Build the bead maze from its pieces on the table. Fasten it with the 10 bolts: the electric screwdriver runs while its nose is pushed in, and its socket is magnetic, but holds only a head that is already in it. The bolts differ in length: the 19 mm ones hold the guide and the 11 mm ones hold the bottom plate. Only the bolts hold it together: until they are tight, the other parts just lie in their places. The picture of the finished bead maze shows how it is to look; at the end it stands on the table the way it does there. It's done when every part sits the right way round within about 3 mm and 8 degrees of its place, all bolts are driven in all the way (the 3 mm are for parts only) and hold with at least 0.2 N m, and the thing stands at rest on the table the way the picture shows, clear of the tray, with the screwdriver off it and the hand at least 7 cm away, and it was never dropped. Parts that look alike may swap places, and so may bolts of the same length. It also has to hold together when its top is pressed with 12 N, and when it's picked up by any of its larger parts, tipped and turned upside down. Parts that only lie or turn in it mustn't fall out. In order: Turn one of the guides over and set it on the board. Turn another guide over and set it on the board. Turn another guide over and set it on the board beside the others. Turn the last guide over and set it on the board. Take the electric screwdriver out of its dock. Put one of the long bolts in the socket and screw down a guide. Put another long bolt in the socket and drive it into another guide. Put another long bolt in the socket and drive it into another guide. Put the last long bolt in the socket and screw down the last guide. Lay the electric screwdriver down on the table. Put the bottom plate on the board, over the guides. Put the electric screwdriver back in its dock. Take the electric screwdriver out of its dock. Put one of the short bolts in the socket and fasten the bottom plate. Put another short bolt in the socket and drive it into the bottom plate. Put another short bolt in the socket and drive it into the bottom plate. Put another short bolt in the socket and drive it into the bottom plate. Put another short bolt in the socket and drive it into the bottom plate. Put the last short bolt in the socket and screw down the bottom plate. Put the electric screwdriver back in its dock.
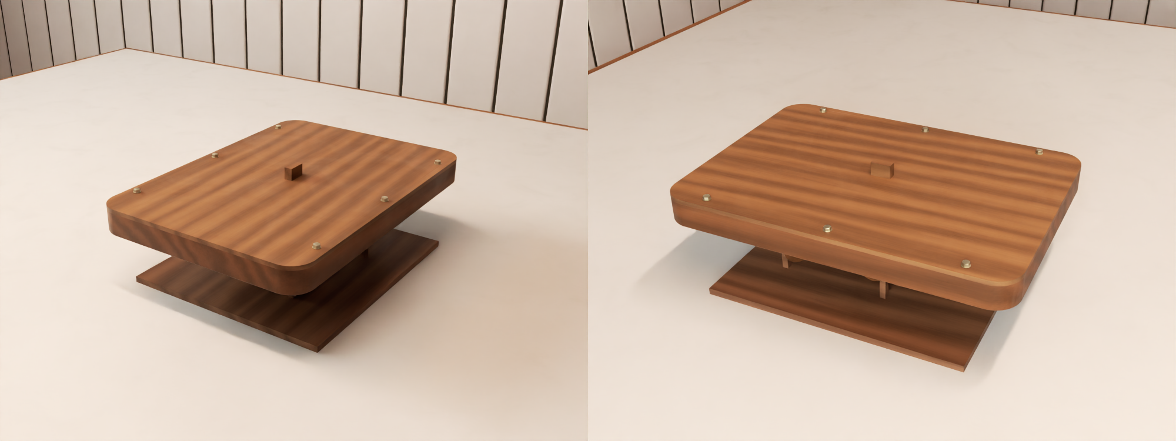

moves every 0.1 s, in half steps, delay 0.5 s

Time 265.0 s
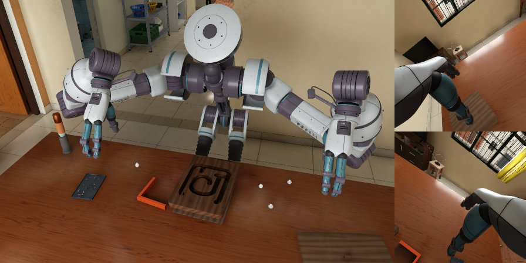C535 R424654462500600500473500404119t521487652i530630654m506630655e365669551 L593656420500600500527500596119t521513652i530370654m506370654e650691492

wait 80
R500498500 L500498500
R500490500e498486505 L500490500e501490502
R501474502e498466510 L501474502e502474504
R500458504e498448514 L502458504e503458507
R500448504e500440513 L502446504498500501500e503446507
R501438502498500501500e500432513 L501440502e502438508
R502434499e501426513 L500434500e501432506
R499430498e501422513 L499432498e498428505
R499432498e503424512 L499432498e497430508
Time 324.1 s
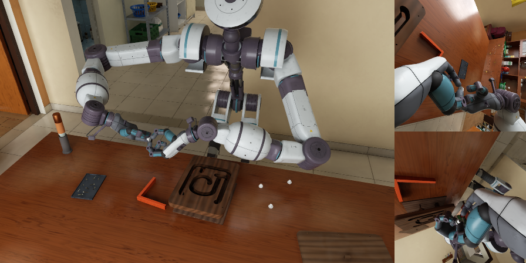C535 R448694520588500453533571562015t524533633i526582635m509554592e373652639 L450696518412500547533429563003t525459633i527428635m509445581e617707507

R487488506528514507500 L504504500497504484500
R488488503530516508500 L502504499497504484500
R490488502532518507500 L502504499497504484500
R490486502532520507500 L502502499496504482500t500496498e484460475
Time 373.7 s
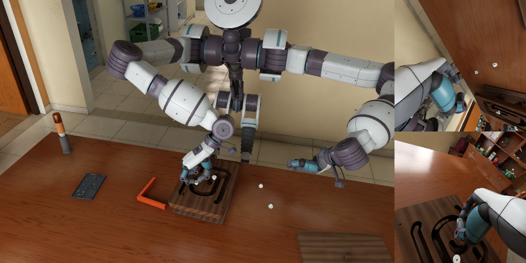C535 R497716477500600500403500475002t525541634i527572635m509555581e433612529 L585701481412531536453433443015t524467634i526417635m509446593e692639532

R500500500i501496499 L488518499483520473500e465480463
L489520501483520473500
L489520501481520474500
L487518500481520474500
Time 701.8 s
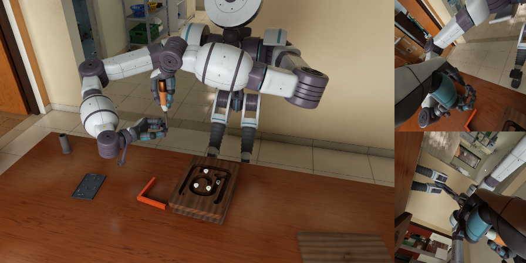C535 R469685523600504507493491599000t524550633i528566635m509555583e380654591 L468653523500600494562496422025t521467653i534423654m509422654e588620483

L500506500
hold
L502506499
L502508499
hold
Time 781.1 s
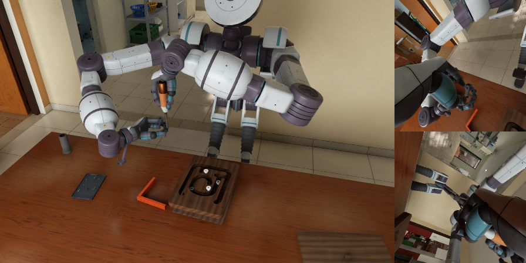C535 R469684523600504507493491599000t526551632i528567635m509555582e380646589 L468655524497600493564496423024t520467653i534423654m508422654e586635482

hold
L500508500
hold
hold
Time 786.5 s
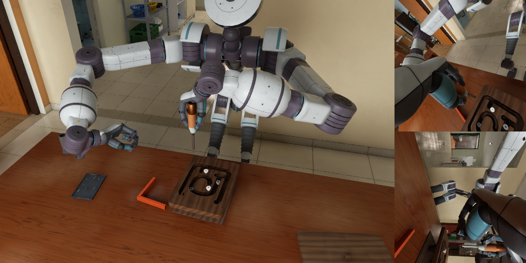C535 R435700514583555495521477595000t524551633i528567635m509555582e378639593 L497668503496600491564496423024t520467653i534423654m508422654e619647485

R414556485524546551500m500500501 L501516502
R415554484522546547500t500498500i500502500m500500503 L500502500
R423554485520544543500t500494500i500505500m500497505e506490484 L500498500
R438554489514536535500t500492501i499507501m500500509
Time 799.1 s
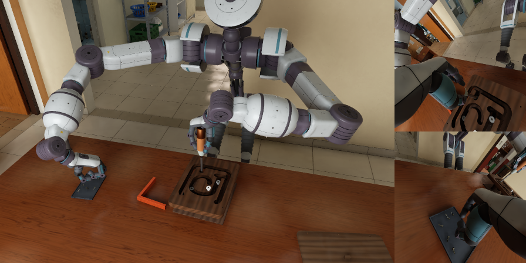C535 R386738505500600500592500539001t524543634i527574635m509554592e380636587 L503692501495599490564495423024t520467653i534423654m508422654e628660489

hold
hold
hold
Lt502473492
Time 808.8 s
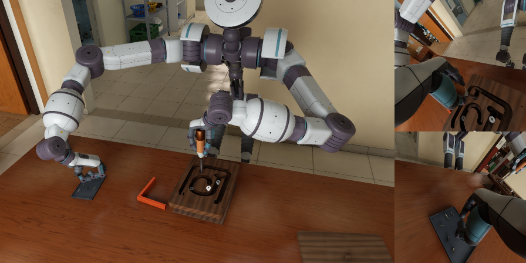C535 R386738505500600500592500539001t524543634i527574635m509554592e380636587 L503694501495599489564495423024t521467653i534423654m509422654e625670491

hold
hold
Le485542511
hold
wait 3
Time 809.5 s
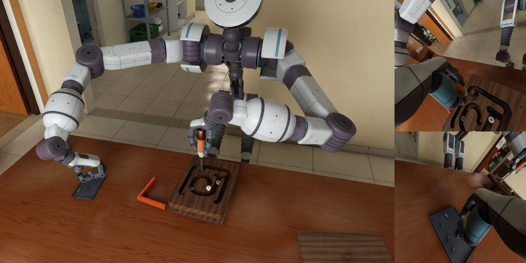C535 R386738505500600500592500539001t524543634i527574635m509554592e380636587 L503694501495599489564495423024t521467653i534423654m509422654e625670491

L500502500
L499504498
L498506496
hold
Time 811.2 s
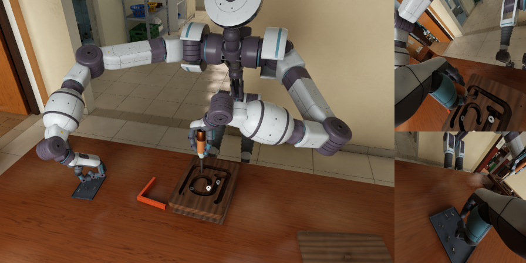C535 R386738505500600500592500539001t524543634i527574635m509554592e380636587 L503695501495599489564495423024t521467653i534423654m509422654e624676493

hold
L500508500
L499508498
hold
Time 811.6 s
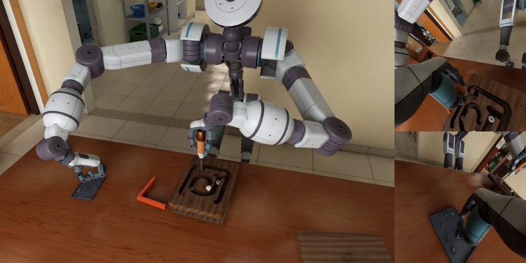C535 R386738505500600500592500539001t524543634i527574635m509554592e380636587 L503695501495599489563495423024t521467653i534423654m509422654e623676493

hold
L500510500
hold
hold
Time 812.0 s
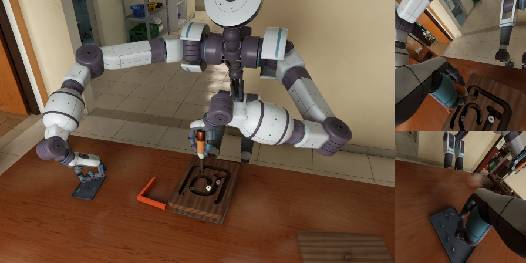C535 R386738505500600500592500539001t524543634i527574635m509554592e380636587 L503695501495599489563495423024t521467653i534423654m509422654e623676493

hold
L501508497502502499500
hold
L500508500
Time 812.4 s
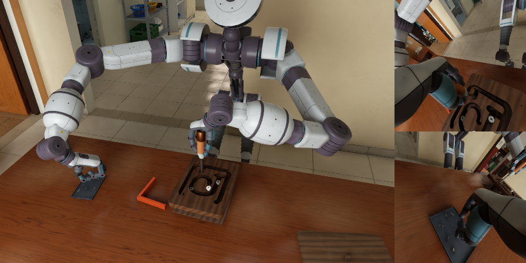C535 R386738505500600500592500539001t524543634i527574635m509554592e380636587 L503696501495599489563495423024t521467653i534423654m509422654e623676493

hold
L500508500
hold
L500510500
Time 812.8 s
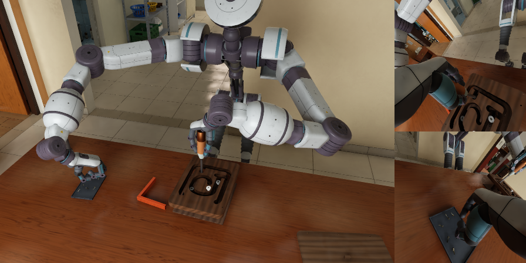C535 R386738505500600500592500539001t524543634i527574635m509554592e380636587 L503696501495599490562495422024t521467653i534423654m509422654e623676493

hold
Lm499513495
hold
hold
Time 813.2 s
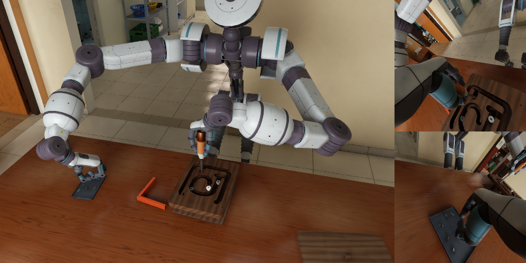C535 R386738505500600500592500539001t524543634i527574635m509554592e380636587 L503696501495599490562495422024t521467653i534423654m509422654e623676493

Lm500513495
L499508498
hold
L500510500
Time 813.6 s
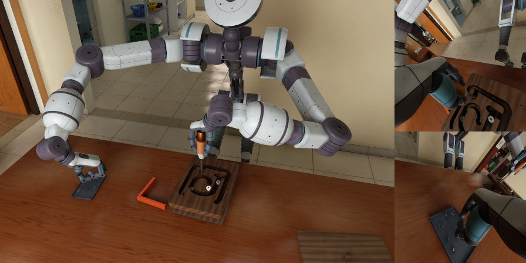C535 R386738505500600500592500539001t524543634i527574635m509554592e380636587 L503696501495599489562495422024t521467653i534423654m509422654e623676493

hold
hold
hold
L499508498500502500500
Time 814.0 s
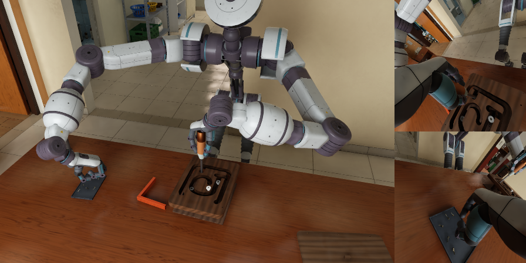C535 R386738505500600500592500539001t524543634i527574635m509554592e380636587 L503696501495599489562495422024t521467653i534423654m509422654e623676493

hold
hold
L500508500
L500510500
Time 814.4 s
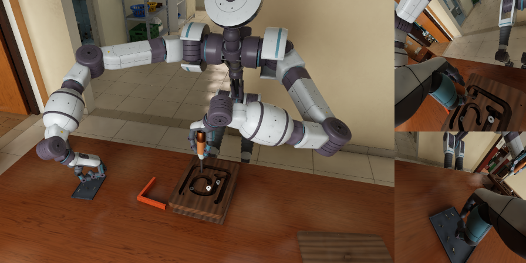C535 R386738505500600500592500539001t524543634i527574635m509554592e380636587 L503696501495599489562495422024t521467653i534423654m509422654e623677493

hold
hold
hold
L500498500t493473492
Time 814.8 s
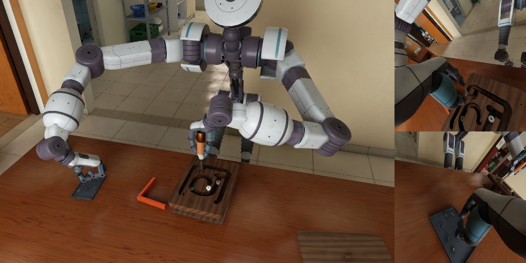C535 R386738505500600500592500539001t524543634i527574635m509554592e380636587 L503696501495599489562495422024t521467653i534423654m509422654e623677493

L500498500500502500500i498514496m500510496
L500502500m500512495
Li498512496
Lt500472491i498511496
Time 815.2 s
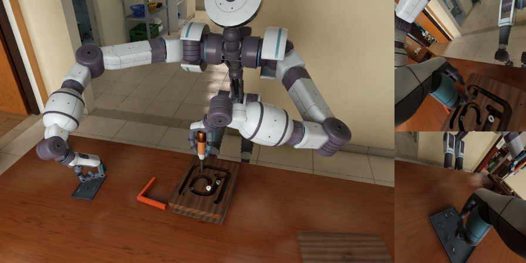C535 R386738505500600500592500539001t524543634i527574635m509554592e380636587 L503697500495599489562494422023t528467653i534422654m508424653e623677493

hold
hold
hold
hold
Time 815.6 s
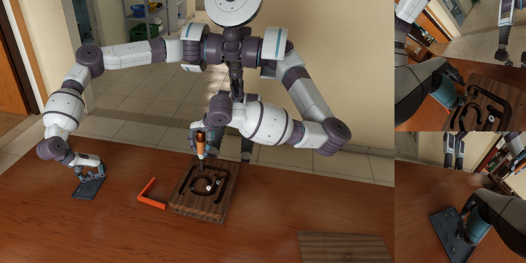C535 R386738505500600500592500539001t524543634i527574635m509554592e380636587 L503696501495599489562494422024t521468653i534424654m509422654e623676493

hold
hold
hold
hold
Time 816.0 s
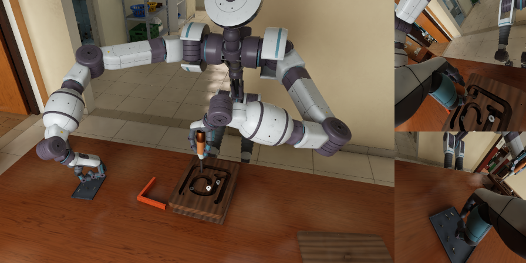C535 R386738505500600500592500539001t524543634i527574635m509554592e380636587 L503696501495599489562494422024t520467653i534424654m509422654e623676493

hold
hold
hold
hold
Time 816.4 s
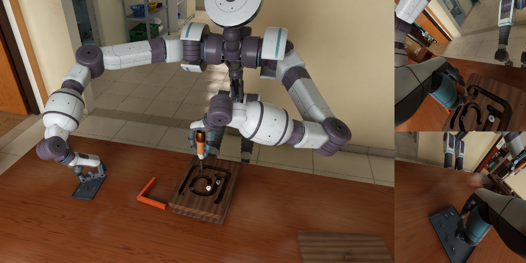C535 R386738505500600500592500539001t524543634i527574635m509554592e380636587 L503696501495599489562494422024t520467653i534424654m509422654e623676493

hold
hold
hold
hold
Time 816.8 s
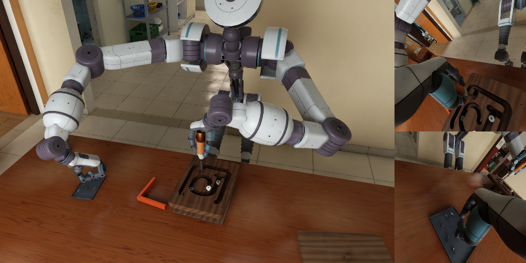C535 R386738505500600500592500539001t524543634i527574635m509554592e380636587 L503696501495599489562494422024t520467653i534424654m509422654e623676493

hold
hold
Lt501472492
hold
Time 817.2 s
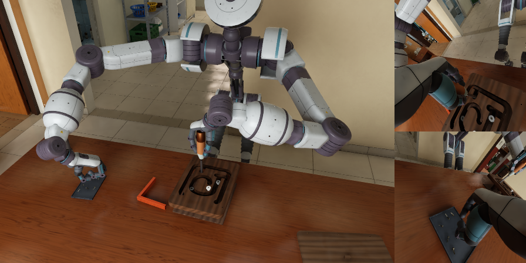C535 R386738505500600500592500539001t524543634i527574635m509554592e380636587 L503696501495599489562494422024t520467653i534424654m509422654e623676493

hold
hold
hold
Lt501472491
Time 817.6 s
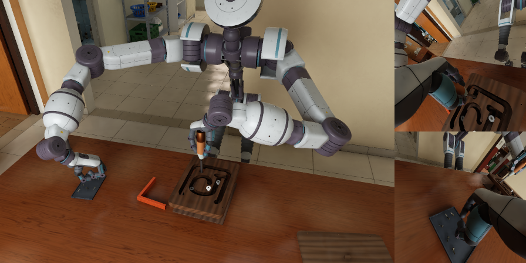C535 R386738505500600500592500539001t524543634i527574635m509554592e380636587 L503696501495599489562494422024t520467653i534424654m509422654e623676493

hold
hold
hold
hold
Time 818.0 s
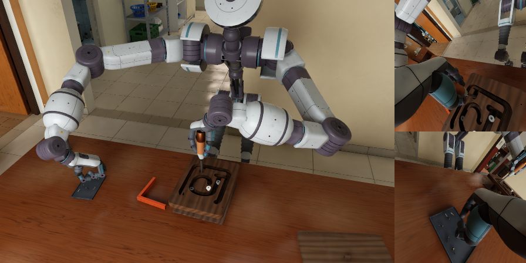C535 R386738505500600500592500539001t524543634i527574635m509554592e380636587 L503696501495599489562494422024t520467653i534424654m509422654e623676493

hold
hold
hold
hold
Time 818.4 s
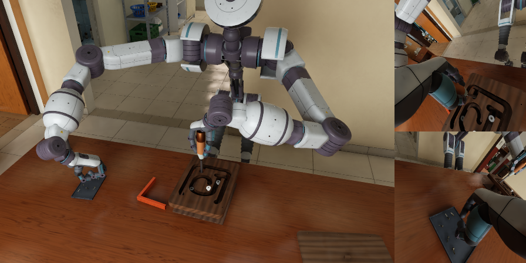C535 R386738505500600500592500539001t524543634i527574635m509554592e380636587 L503696501495599489562494422024t520467653i534424654m509422654e623676493

hold
hold
Lt502472492
hold
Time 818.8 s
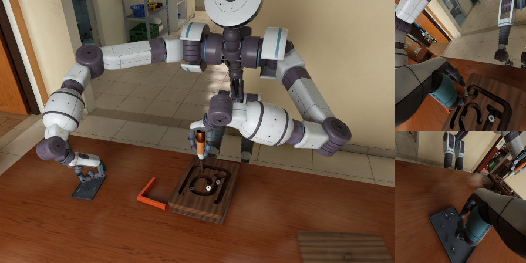C535 R386738505500600500592500539001t524543634i527574635m509554592e380636587 L503696501495599489562494422024t520467653i534424654m509422654e623676493

hold
hold
hold
Lt502472491
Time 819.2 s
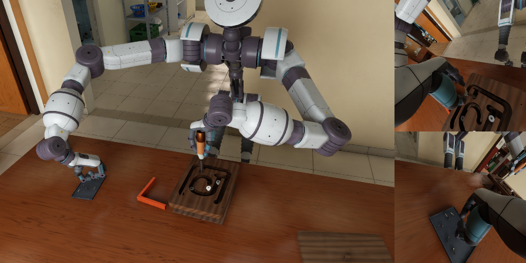C535 R386738505500600500592500539001t524543634i527574635m509554592e380636587 L503696501495599489562494422024t520467653i534424654m509422654e623676493

hold
hold
hold
hold
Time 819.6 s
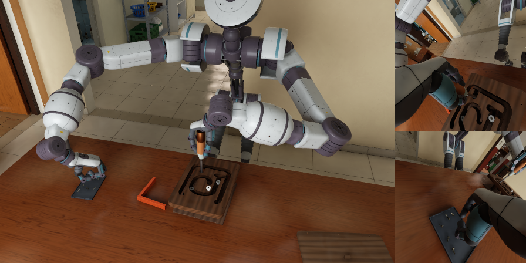C535 R386738505500600500592500539001t524543634i527574635m509554592e380636587 L503696501495599489562494422024t521467653i534424654m509422654e623676493

hold
R499502503
R497506512 L500502500
R494512525 L500496500
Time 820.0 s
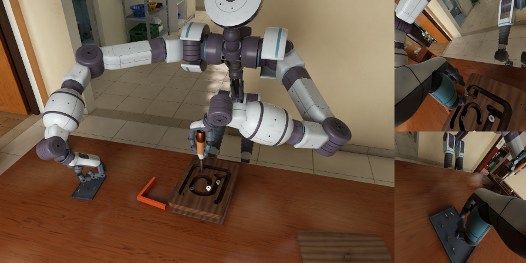C535 R386738505500600500592500539001t524543634i527574635m509554592e380636587 L503696501495599489562494422024t521467653i534424654m509422654e623676493

R489518538 L500490500
R487520539 L500480500
R490522531 L500462500
R496518520 L498448501
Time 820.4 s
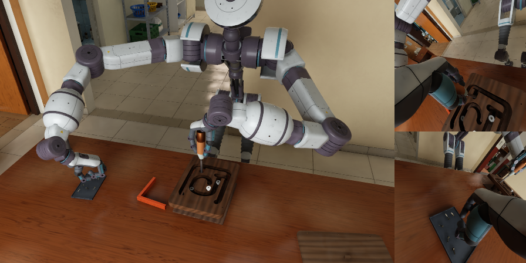C535 R386738505500600500592500539001t524543634i527574635m509554592e380636587 L503696501495599489562494422024t521467653i534424654m509422654e623676493

R498514510 L495440503
R499508503 L486434507
L471430514501500502500
L456428523502500504500
